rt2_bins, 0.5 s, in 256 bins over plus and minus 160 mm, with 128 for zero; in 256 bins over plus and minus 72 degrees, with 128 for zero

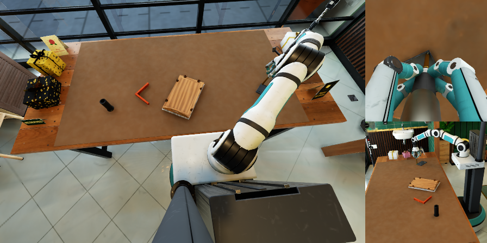R 581 -485 119, 0 6 -100, -56 -83 -5, 20, tips 0 -22 144, 17 -7 141, 10 12 140, -11 13 141, -19 -7 143. Base. Camera 1 178 836, 38 -4 -93, -10 -100 0

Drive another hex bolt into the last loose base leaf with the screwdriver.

0 106 114 127 146 105 125 246 128 128 127 128 128 128 128 128 128 128 128 128 128 128 128 128 128 128
